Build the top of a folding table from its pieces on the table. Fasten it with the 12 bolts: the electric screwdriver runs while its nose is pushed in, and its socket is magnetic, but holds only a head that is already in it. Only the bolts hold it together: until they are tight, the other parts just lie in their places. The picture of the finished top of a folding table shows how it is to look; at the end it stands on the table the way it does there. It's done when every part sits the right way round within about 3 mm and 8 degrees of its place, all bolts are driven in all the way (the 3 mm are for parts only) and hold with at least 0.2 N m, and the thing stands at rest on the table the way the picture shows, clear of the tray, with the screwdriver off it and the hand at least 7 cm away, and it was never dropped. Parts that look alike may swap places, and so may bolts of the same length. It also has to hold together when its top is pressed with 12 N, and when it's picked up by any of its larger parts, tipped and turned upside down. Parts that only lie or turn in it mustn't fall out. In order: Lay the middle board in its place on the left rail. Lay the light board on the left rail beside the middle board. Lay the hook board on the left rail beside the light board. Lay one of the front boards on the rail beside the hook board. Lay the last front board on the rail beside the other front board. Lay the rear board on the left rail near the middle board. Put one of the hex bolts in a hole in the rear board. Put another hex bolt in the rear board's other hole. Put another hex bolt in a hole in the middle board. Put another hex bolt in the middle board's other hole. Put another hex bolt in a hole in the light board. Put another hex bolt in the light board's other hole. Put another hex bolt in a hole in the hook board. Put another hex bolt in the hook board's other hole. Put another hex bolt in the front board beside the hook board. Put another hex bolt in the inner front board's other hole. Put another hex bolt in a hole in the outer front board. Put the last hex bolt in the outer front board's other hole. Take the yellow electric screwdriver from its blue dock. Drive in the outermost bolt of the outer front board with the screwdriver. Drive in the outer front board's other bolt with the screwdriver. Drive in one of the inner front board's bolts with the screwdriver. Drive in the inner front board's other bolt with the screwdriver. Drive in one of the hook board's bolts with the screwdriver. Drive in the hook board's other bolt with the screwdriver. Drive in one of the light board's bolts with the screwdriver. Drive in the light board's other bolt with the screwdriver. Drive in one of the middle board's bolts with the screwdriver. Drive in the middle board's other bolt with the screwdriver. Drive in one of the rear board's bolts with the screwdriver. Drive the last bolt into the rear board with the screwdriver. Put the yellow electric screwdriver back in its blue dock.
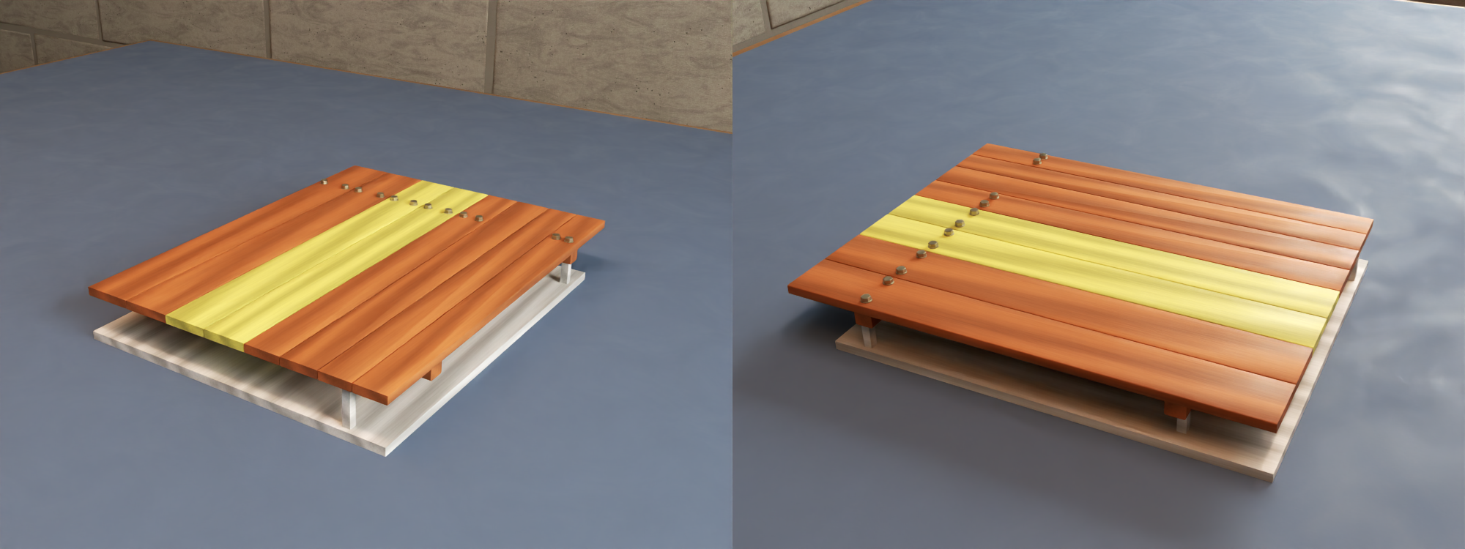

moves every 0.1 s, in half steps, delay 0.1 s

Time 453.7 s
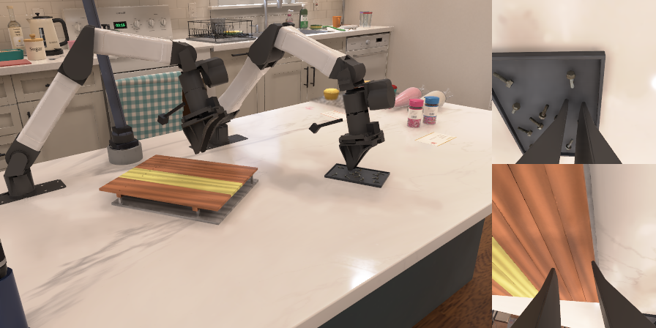C522 R467597506527590465529527592032 L568614509510599487565503576012

L497472497500488497500
L499474498502482496500
L500478497502478496500
L500484497500480497500
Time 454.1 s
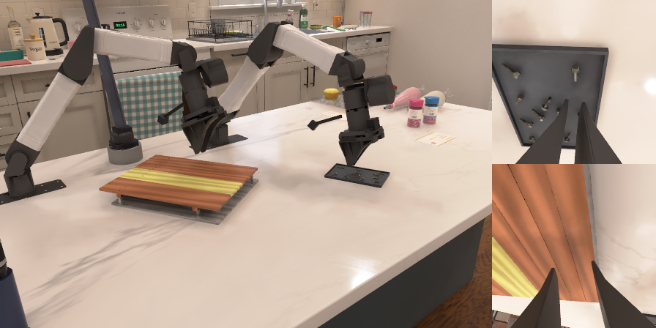C522 R467597506527590465529527592032 L567611509512599489560502580012

L502490496500482497500
L503492497500488497500
hold
hold
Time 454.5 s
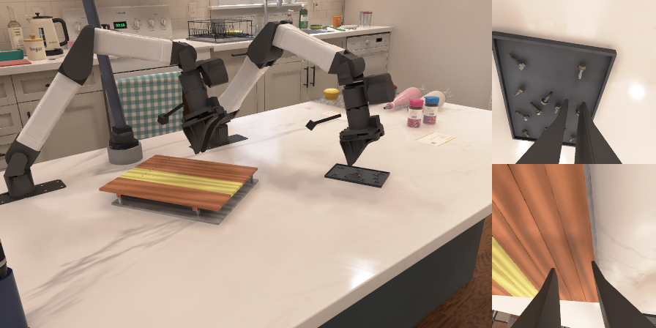C522 R467597506527590465529527592032 L567610509514599492549501587012

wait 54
L499494498
L493500501503502503500
L487504503504506507500
L484504506505508509500
L482502507506508510500
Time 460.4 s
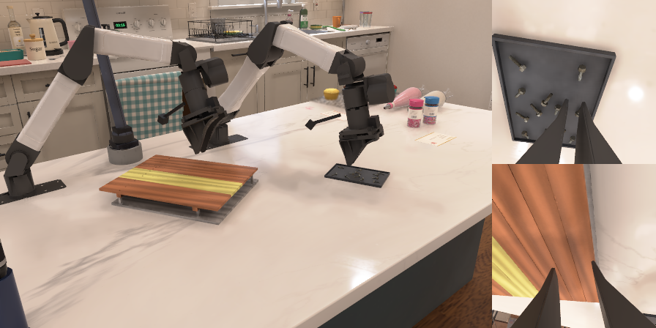C522 R467597506527590465529527592032 L566610509511599492550501586012

L482502507506506510500
L485504505505506509500
L490504503
hold
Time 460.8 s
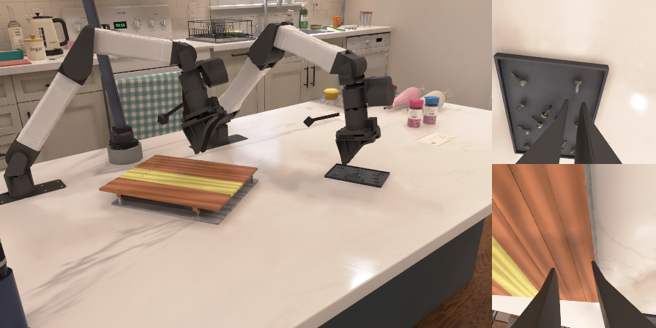C522 R467597506527590465529527592032 L563610511505600496554501584012

hold
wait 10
L501502502499496498500
L507500505500490497500
L504504502500486497500
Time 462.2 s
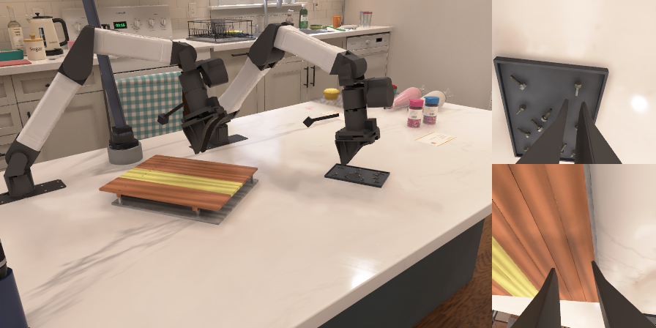C522 R467597506527590465529527592032 L564611512506600496552501585012

L504508502500486497500
L503512503502488499500
L503510503502490499500
L503510503
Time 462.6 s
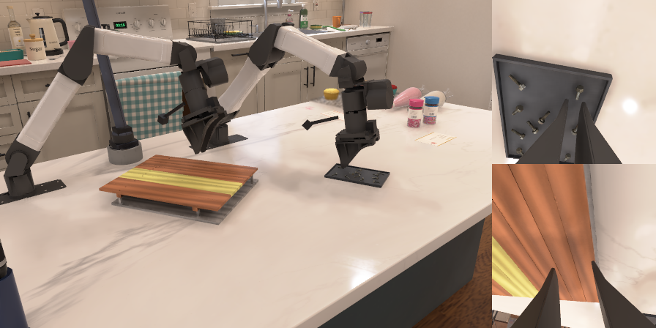C522 R467597506527590465529527592032 L564612512507600497546500589012

L501512504
hold
L504506505
hold
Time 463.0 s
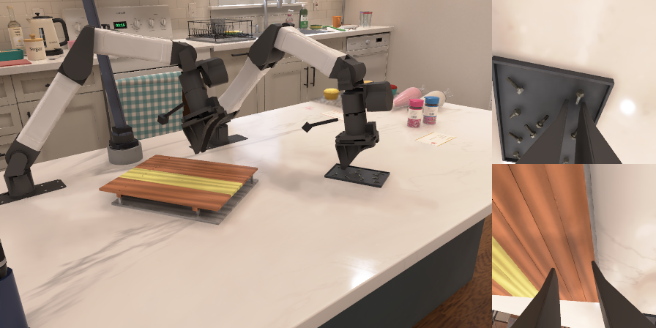C522 R467597506527590465529527592032 L564613512507600497544500590012

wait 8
L503502503
L501500502500500500500
L503498500500500500497
hold
L503498503500500500497
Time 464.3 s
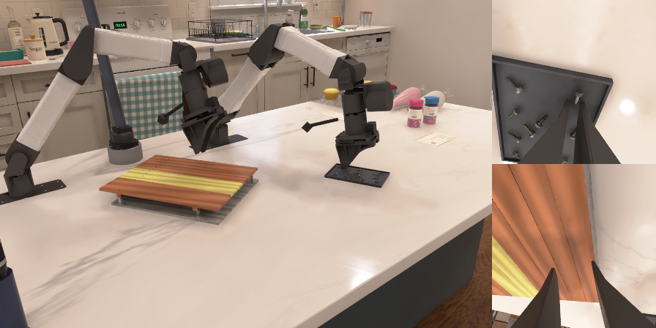C522 R467597506527590465529527592032 L563613511507600497545500590008

L501500502500500500500
hold
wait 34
L498504501500500500512
hold
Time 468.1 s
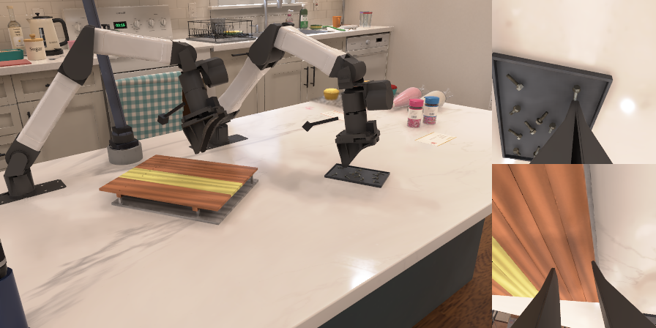C522 R467597506527590465529527592032 L564613511507600497545500589000

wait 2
L501500502
L503502503501498502500
L503502503
hold
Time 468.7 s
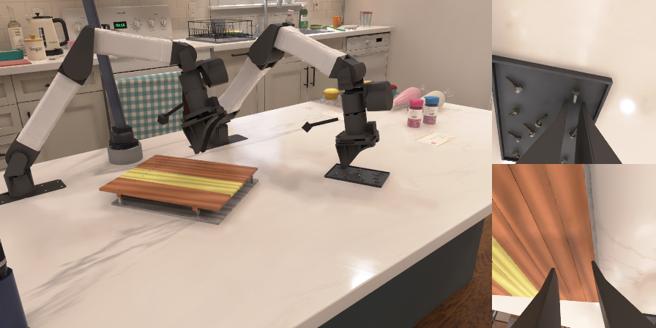C522 R467597506527590465529527592032 L564613512507600497544500590012

L502498499500500500500
L500492497
L499484498499502498500
L496482498497506500500
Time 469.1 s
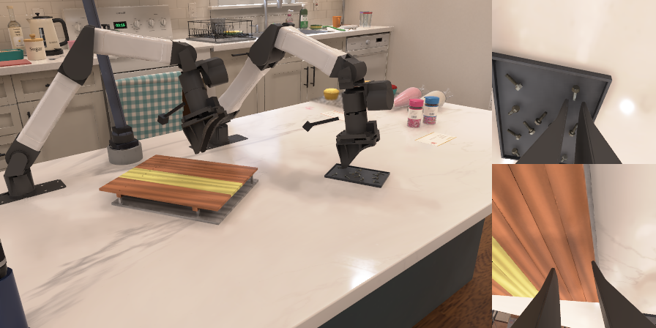C522 R467597506527590465529527592032 L564612511507600497545500590012

L495480497498510501500
L495480497498512501500
L497488497498514501500
L497502497500512503500
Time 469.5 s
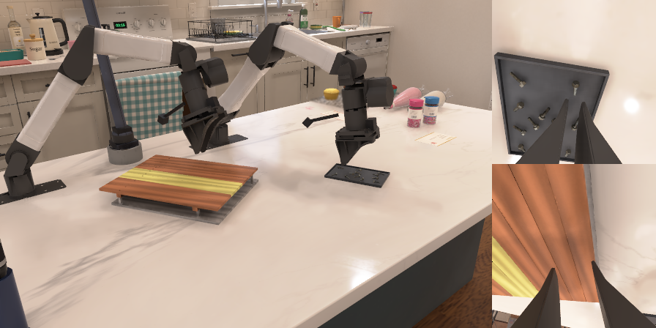C522 R467597506527590465529527592032 L563610511506600496550501587012

L497506497501510502500
hold
L497506497
hold
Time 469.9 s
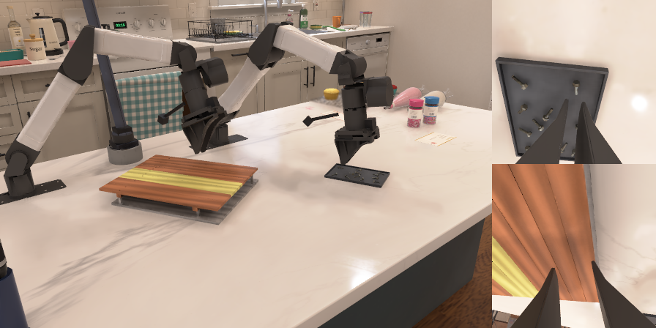C522 R467597506527590465529527592032 L563610511505600496554500584012

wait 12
L503502500500494500500
L507500505500484497500
L505506503502478496500
L505510503502474496500
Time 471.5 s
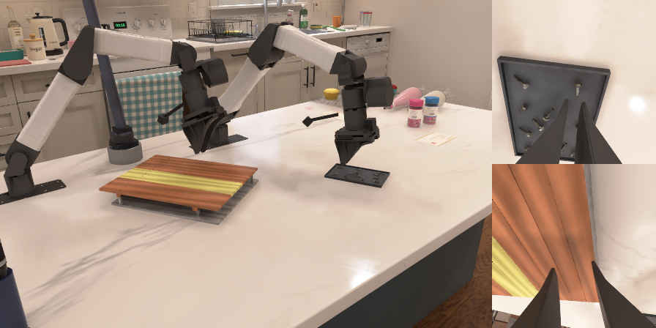C522 R467597506527590465529527592032 L563610511506600497548500587012

L505514503502476499500
L504516505502482499500
L503516503
L500514503503496500500
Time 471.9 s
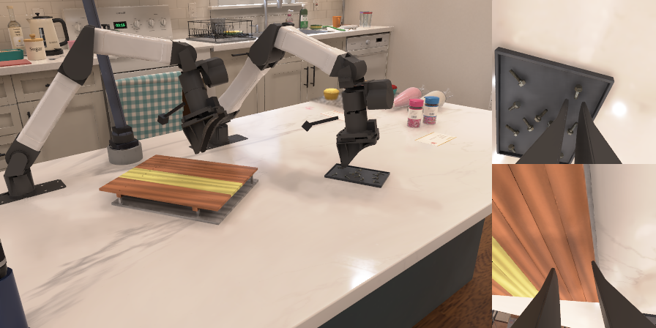C522 R467597506527590465529527592032 L564613512508600498536499593012

L501508504
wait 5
L501506502
hold
hold
hold
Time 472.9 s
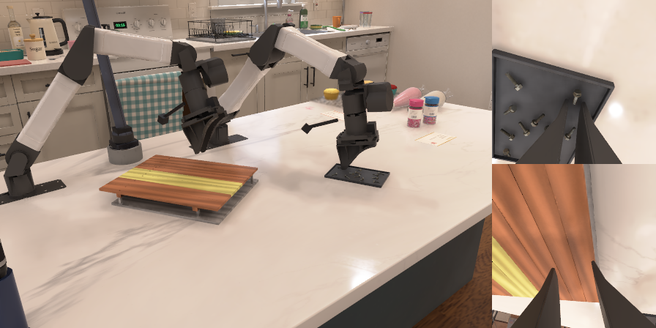C522 R467597506527590465529527592032 L564614512508600499536498593012

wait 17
L500502500500500500500
L500500500500500500497
L501500502
L500500500500500500497
hold
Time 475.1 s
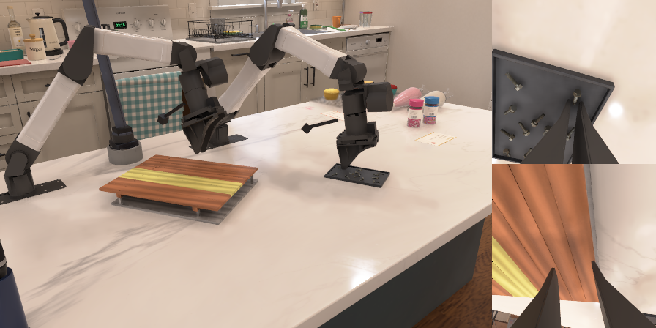C522 R467597506527590465529527592032 L563614511507600499536499593002

hold
hold
L500498500500500500497
hold
hold
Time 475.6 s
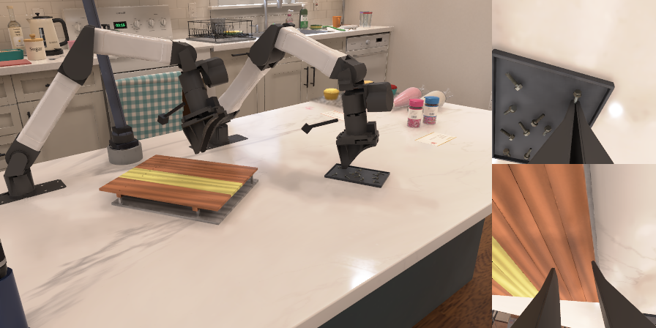C522 R467597506527590465529527592032 L564614512508600499536498593002

L500498500500500500507
hold
hold
hold
hold
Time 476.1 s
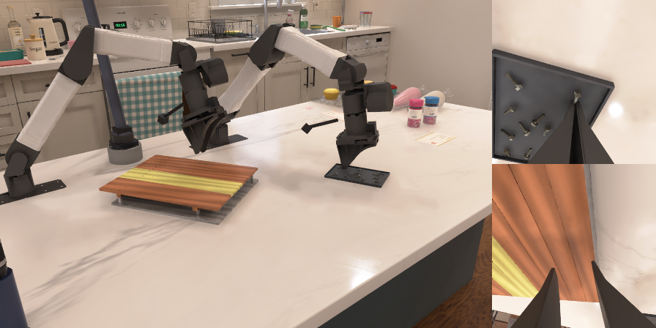C522 R467597506527590465529527592032 L564614512508600499536499593002

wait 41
R503498500500498497508 L500500500
R511496504500492494500 L501504502
R524496503502482490500
R538496507503470485500 L501504502
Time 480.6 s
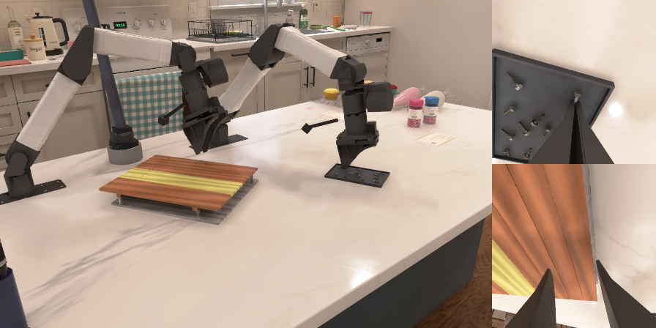C522 R468597507530589466527527593040 L564614512508600499536499593002

R551494514500456479500 L498498501
R566492512495448473500 L499488498
R569484509491446468500 L497480500498498501500
R567474508486444465500 L492474499495498504500
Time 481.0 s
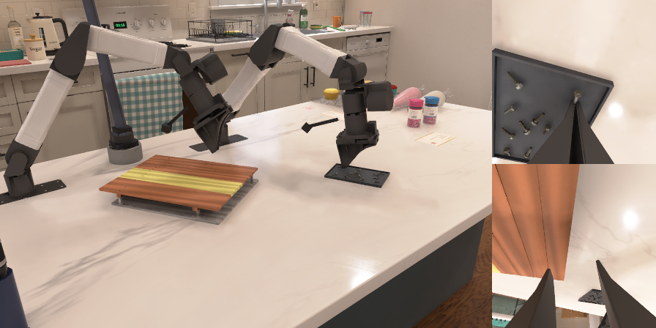C522 R479597509551583477502526597040 L564613512507600499536499593002

R562464510481446463500 L470474496492496512500
R558458509479448460500 L449474493489494520500
R548456506479456463500 L428476493484490530500
R542456509478462466500 L408480497480484541500
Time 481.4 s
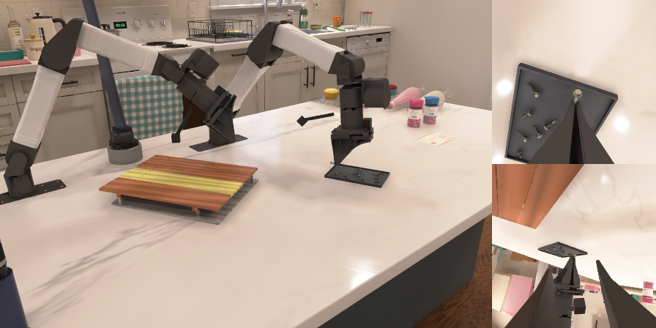C522 R491591510576565491476540588040 L556609511497600493533508594002

R539466506481472472500 L390478497479480549500
R535484504484480482500 L382472498480478554500
R527498501491490489500 L387466500482478553500
R523506499 L395456501482476553500
